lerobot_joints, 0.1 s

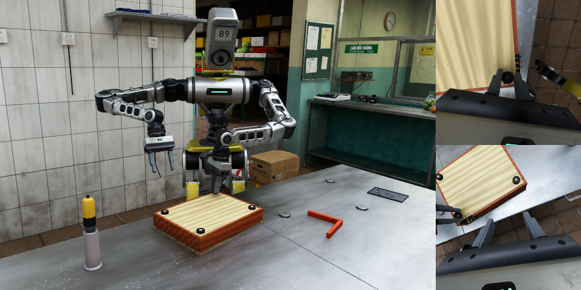R joints 66 72 -80 124 -121 59 38, 441 -248 173, 47 18 -86, 35 -94 0, 61. L joints 65 10 -85 84 -116 77 4, 431 -50 80, 6 -16 -98, -94 -34 0, 26. Torso joints 438. Base. Camera 1701 -193 587, -96 12 -25, 11 99 2
{"right_j1.pos": 66.1, "right_j2.pos": 72.0, "right_j3.pos": -79.9, "right_j4.pos": 124.3, "right_j5.pos": -121.4, "right_j6.pos": 58.8, "right_j7.pos": 38.2, "right_grip.pos": 56, "left_j1.pos": 64.5, "left_j2.pos": 10.0, "left_j3.pos": -85.1, "left_j4.pos": 84.0, "left_j5.pos": -115.5, "left_j6.pos": 77.5, "left_j7.pos": 3.6, "left_grip.pos": 23, "t1.pos": 437.8, "forward.pos": 0.0, "left.pos": 0.0, "turn_left.pos": 0.0}

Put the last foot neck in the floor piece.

{"right_j1.pos": 66.2, "right_j2.pos": 72.0, "right_j3.pos": -79.9, "right_j4.pos": 124.4, "right_j5.pos": -121.5, "right_j6.pos": 58.9, "right_j7.pos": 38.3, "right_grip.pos": 56, "left_j1.pos": 63.6, "left_j2.pos": 12.1, "left_j3.pos": -84.7, "left_j4.pos": 86.6, "left_j5.pos": -116.3, "left_j6.pos": 75.5, "left_j7.pos": 3.9, "left_grip.pos": 0, "t1.pos": 437.7, "forward.pos": 0.0, "left.pos": 0.0, "turn_left.pos": 0.0}
